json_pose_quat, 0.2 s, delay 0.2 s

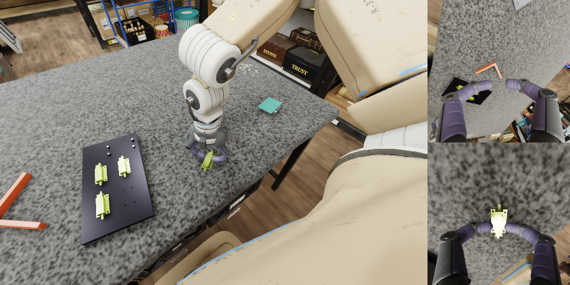R 333 -204 12, 1 0 -100, -82 -57 0, 18, tips 0 -18 130, 0 17 130. L 387 369 301, 34 0 -94, 81 50 30, 20, tips 0 18 130, 0 -18 131. Base. Head -37 52. Camera 98 -44 456, 49 -37 -79, -60 -80 0
{"right": {"position": [0.333, -0.204, 0.012], "rotation": [0.001, -0.886, 0.463, -0.002], "gripper": 0.018, "thumb": [0.000, -0.018, 0.130], "index": [0.000, 0.017, 0.130]}, "left": {"position": [0.387, 0.369, 0.301], "rotation": [0.152, 0.490, 0.854, 0.086], "gripper": 0.020, "thumb": [0.000, 0.018, 0.130], "index": [0.000, -0.018, 0.131]}, "base": [0.000, 0.000, 0.000], "head": [-0.646, 0.907]}

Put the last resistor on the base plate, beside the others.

{"right": {"position": [0.332, -0.204, 0.006], "rotation": [0.002, -0.887, 0.463, -0.003], "gripper": 0.019, "index": [0.000, 0.018, 0.130]}, "left": {"index": [0.000, -0.019, 0.131]}}
